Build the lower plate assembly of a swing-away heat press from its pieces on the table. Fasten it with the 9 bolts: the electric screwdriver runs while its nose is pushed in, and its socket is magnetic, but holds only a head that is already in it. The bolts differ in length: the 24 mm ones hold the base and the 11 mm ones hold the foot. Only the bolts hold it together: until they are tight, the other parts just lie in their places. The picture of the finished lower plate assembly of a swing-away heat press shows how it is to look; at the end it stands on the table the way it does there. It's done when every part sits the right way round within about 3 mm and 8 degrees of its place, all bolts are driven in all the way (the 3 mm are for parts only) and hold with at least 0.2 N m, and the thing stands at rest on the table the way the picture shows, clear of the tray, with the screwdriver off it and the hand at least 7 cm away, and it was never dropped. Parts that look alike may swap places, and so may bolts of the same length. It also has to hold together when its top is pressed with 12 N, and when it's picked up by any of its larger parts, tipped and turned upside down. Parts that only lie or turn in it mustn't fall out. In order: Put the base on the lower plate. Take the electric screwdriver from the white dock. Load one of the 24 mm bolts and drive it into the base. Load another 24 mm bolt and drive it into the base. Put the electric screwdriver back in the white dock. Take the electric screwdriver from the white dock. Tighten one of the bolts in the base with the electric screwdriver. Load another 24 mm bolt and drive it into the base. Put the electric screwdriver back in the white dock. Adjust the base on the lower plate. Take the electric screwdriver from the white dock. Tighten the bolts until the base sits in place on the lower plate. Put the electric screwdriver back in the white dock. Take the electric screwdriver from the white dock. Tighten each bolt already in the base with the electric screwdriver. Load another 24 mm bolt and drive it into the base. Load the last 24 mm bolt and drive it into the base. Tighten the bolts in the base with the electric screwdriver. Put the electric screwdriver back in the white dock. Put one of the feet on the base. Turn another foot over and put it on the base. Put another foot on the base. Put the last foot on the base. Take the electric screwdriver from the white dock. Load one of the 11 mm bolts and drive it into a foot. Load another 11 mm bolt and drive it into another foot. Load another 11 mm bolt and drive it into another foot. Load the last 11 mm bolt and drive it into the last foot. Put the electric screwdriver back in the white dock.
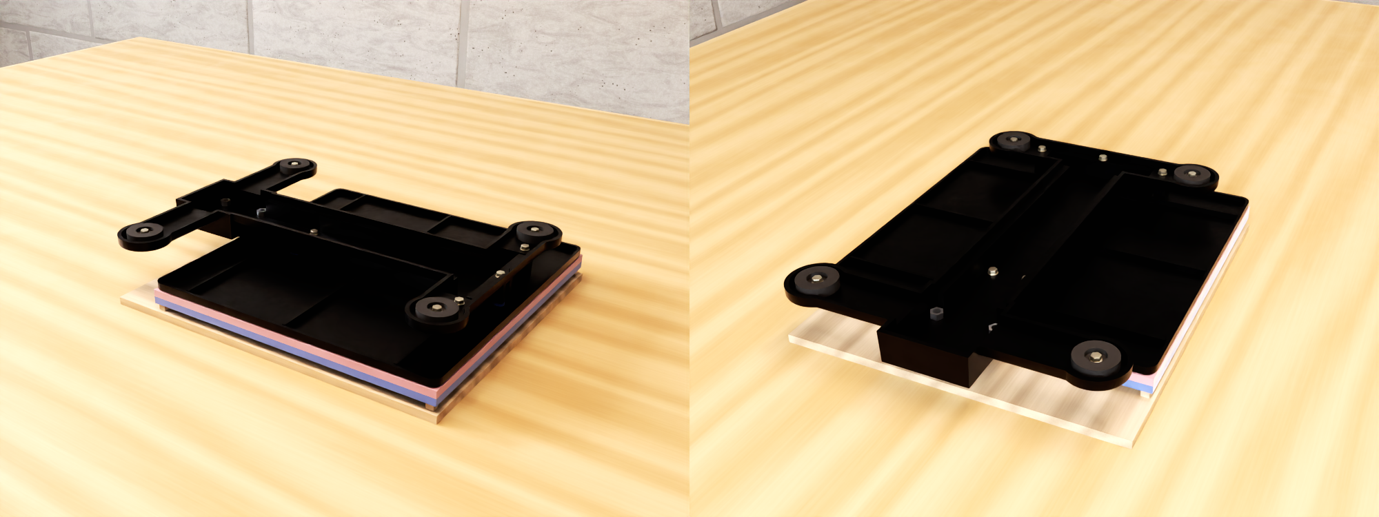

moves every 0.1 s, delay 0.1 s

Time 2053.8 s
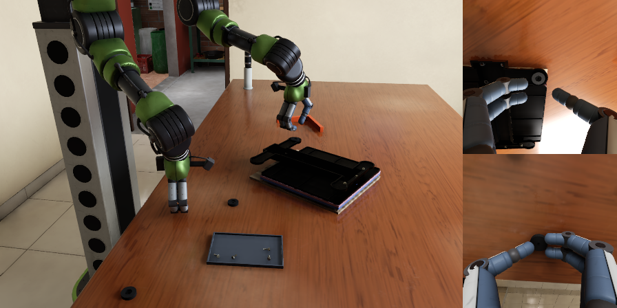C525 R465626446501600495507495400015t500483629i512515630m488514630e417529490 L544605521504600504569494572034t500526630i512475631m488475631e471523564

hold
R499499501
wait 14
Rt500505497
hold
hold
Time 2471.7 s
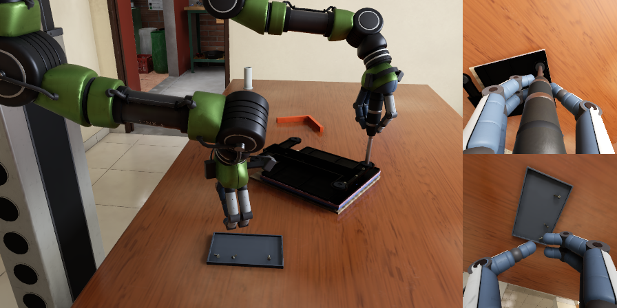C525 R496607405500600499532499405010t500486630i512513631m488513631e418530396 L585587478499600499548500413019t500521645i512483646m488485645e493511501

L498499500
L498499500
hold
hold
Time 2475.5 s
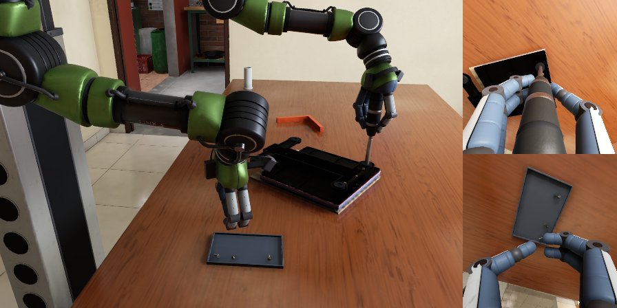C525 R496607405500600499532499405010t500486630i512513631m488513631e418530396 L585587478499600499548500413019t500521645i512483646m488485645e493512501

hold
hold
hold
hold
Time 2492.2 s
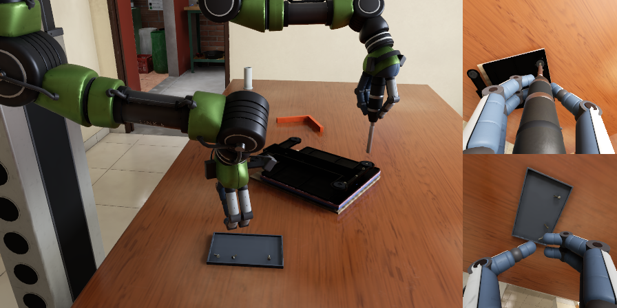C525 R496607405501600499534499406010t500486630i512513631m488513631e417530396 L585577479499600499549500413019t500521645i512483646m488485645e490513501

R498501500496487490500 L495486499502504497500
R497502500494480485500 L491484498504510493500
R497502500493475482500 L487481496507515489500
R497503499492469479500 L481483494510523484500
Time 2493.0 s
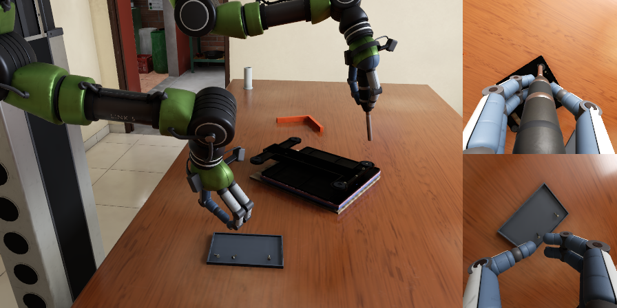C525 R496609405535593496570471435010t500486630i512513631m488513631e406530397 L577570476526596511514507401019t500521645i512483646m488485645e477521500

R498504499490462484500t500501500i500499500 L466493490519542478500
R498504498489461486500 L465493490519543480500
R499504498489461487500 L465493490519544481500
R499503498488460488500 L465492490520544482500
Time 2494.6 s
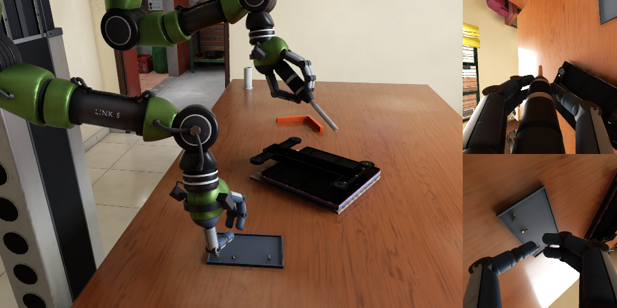C525 R497613403534588535527456585008t500487630i512512631m488512631e401529396 L534560462557563448445577532019t500521645i512484646m488485645e430530507

R501502500484460503500 L473492492511537495500
R502502499483461504500 L479494494508528496500
R502501500483461504500 L485496496506520498500
R502501500483462505500 L491497498504512499500
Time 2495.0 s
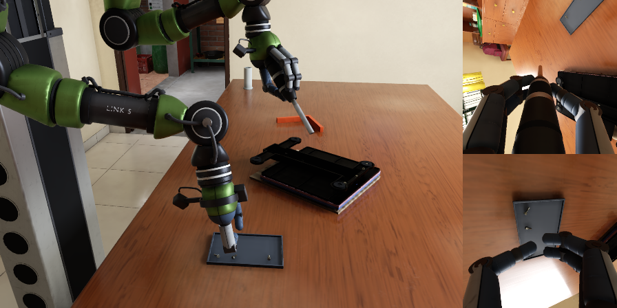C525 R498614403516594530489472595008t500487630i512512631m488512631e405530395 L527558460540567437464575556019t500521645i512484646m488485645e430530507

R501502501483462506500t500501500i500499500m500499500
R501503501483465506500 L497498500
R501505501485468505500
R500509501487474505500
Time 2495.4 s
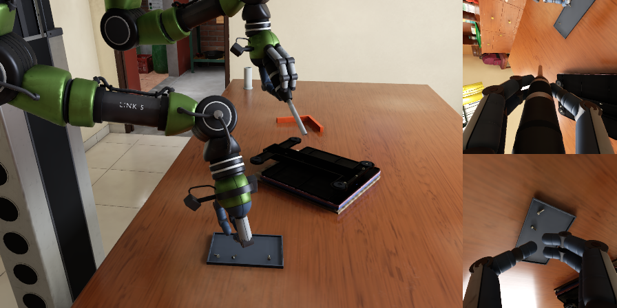C525 R498615403501599515454487588006t500488629i512511630m488511631e409530395 L526558460537568436467573559019t500521645i512484646m488485645e431530507

R500512501490480503500
R500514500493487502500
R500515500
R499513500
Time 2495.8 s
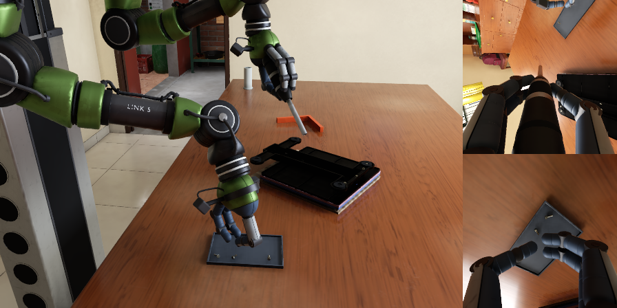C525 R498619403496600506439493579006t500488629i512511630m488511631e411530395 L526558460537568436467573559019t500521645i512484646m488485645e431530507

R499510500500499500500
hold
hold
hold
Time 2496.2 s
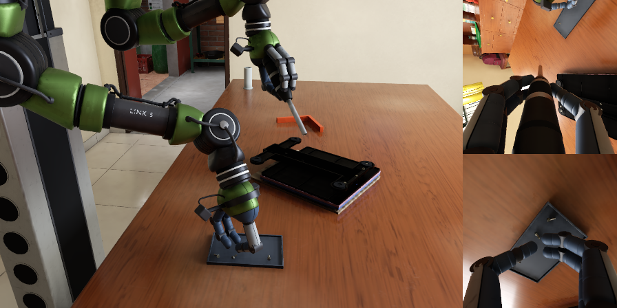C525 R498622403495600506438493578006t500488629i512511630m488511631e412530396 L526558460537568436467573559019t500521645i512484646m488485645e431530507

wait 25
R499501500
R500503500
R500505500500501500500
R500507499
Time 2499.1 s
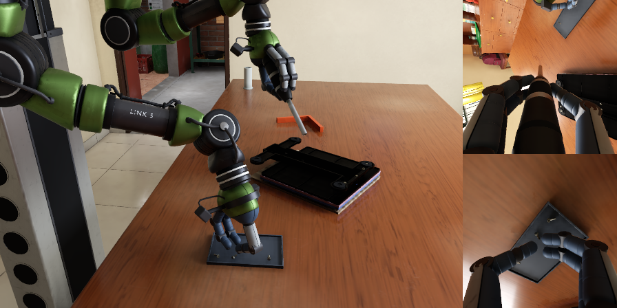C525 R498623403495600506438493578006t500488629i512511630m488511631e413530396 L526558460537568436467573559019t500521645i512484646m488485645e431530507

R500507499500502500500
R500507499
R500506500
R500504500
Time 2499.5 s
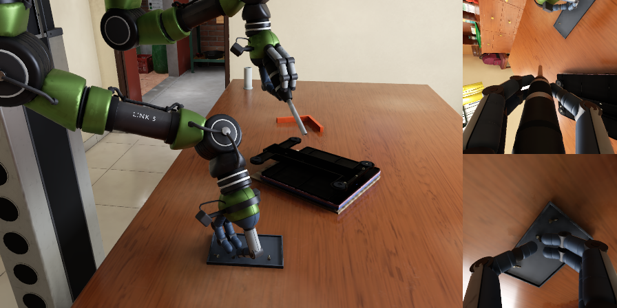C525 R498625403495600506440493579006t500488629i512511630m488511631e415530396 L526558460537568436467573559019t500521645i512484646m488485645e431530507

R499503500
R499502500
R499502500
R499502500
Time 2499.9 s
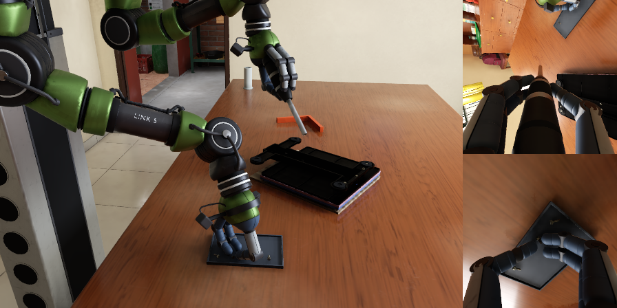C525 R498626403495600506440493580006t500488629i512511630m488511631e415530396 L526558460537568436467573559019t500521645i512484646m488485645e431530507

R499502500
R499502500
R499499500
hold
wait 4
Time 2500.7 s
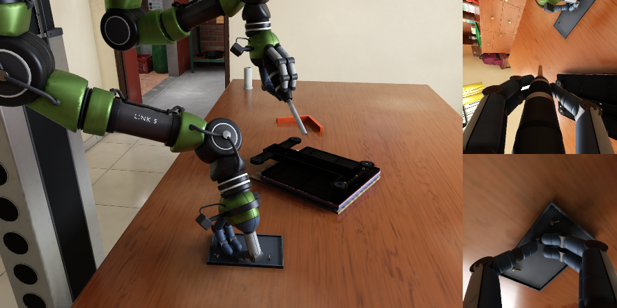C525 R498626402495600506440493580006t500488629i512511630m488511631e415530396 L526558460537568436467573559019t500521645i512484646m488485645e431530507

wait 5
Rt500502500i500498500m500497500
R499500501t500505500i500495500m500495500
R499501501m500495500
R499502500t500505500i500495500m500495500
R500502500t500501499i500499499m500498499
R499502500t500503498i500498499m500497498
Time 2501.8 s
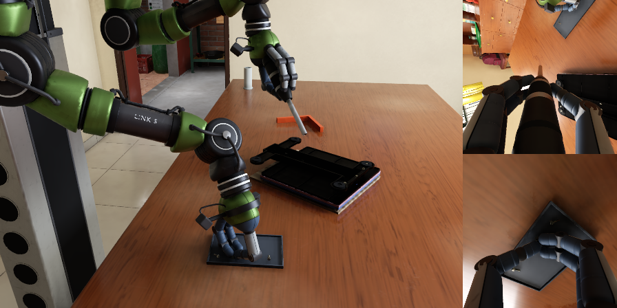C525 R498626403496600506440493579000t500494629i512506631m488505631e415530396 L526558460537568436467573559019t500521645i512484646m488485645e431530507

R499502500t500503498i500497499m500497498
Rt500504499i500497499
Rt500503499i500497499m500497499
R499499500t500503499
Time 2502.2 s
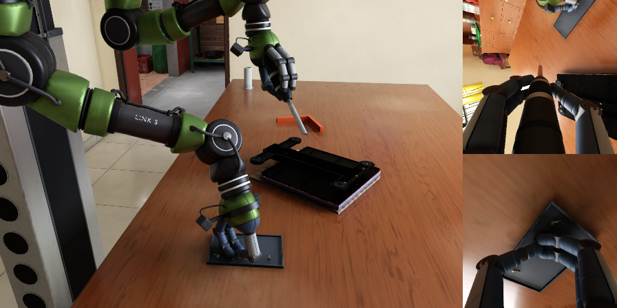C525 R499627403496600506440493580000t500496627i512504630m488504630e416530396 L526558460537568436467573559019t500521645i512484646m488485645e431530507

R499497500
R499495500t500501500
R499492500
R499489500
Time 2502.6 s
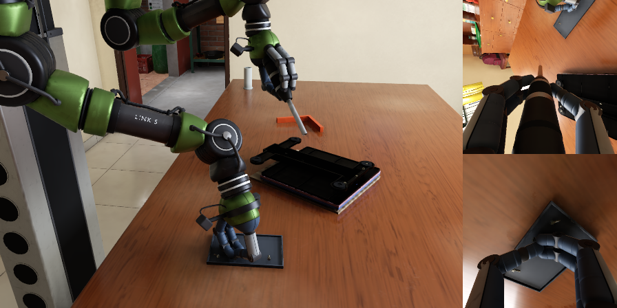C525 R498626403495600506440493580000t500496627i512504630m488504630e415530396 L526558460537568436467573559019t500521645i512484646m488485645e431530507

R500487500
R499486500
R499487500
R499490500
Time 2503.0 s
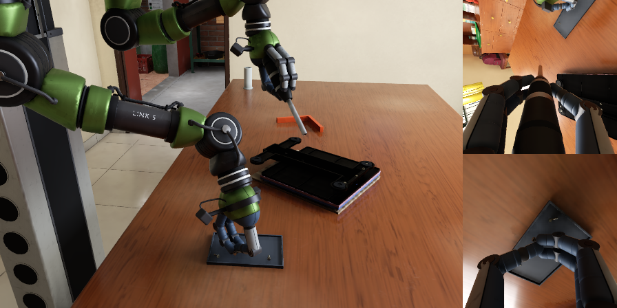C525 R498622403496600506440493580000t500496628i512504630m488504630e413530396 L526558460537568436467573559019t500521645i512484646m488485645e431530507

hold
hold
hold
R499499500
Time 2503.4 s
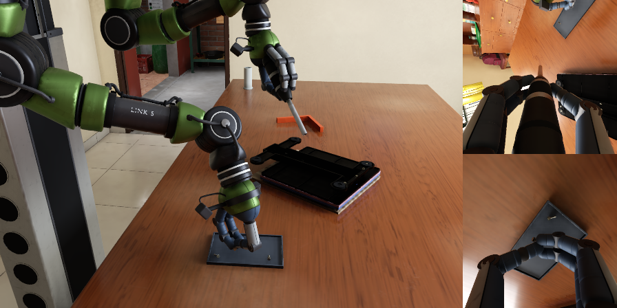C525 R498621403495600506440493580000t500496628i512504630m488504630e413530396 L526558460537568436467573559019t500521645i512484646m488485645e431530507

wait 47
R499498500
R499495500
R500492500501502500500
R501489501503505499500
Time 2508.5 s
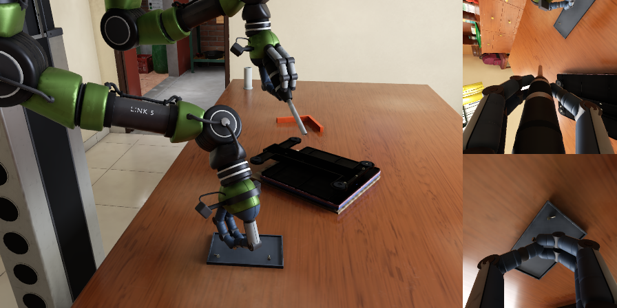C525 R498620403495600506440493580000t500496628i512504630m488504630e412530396 L526558460537568436467573559019t500521645i512484646m488485645e431530507

R503487502507510499500
R505485503511515498500
R507485503515521498500
R509487504520527498500
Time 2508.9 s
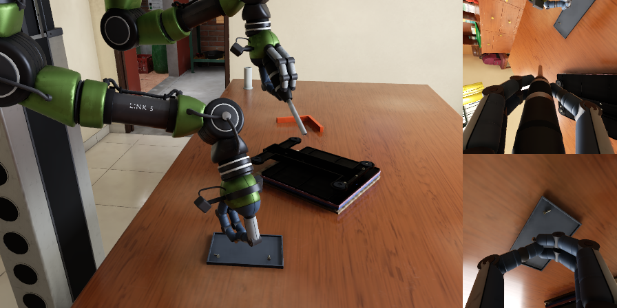C525 R500616403498599514449487585000t500496628i512504630m488504630e412530396 L526558460537568436467573559019t500521645i512484646m488485645e431530507

R510489505523531498500
R512491506525534498500
R513491507525535499500
R513492507526535501500
